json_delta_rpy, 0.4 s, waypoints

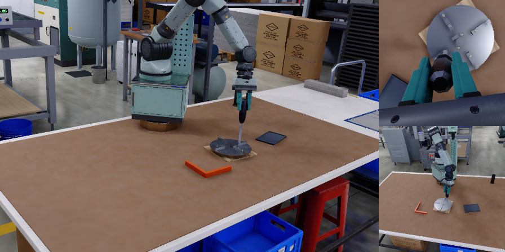R 225 390 200, 27 6 -96, 23 -97 0, 29. Camera 1976 261 739, -94 -5 -35, -8 99 7

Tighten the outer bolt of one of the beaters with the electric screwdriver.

{"arm": {"position": {"x": 0.0, "y": 0.0, "z": 4.0}, "rotation": {"roll": 0.1, "pitch": -0.2, "yaw": 0.0}, "grip": 0.00}}
